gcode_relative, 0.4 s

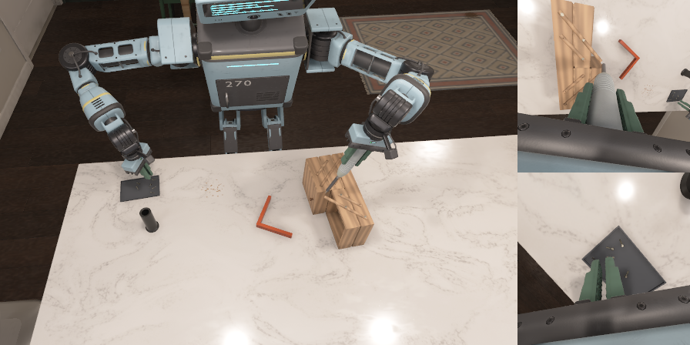R 321 -410 75, 1 16 -99, 92 -39 -5, 7. L 524 256 338, 0 -30 -95, 0 -95 30, 32. Base. Camera 1159 -60 1166, -60 4 -80, 8 100 -1

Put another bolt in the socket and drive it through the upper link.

T1 G91 G1 X-15.2 Y-50.3 Z-17.5 A-7.7 B0.4 C-4.6 S8.7
T2 G91 G1 X35.5 Y70.2 Z0.7 A4.0 B-0.1 C-0.3 S1.2
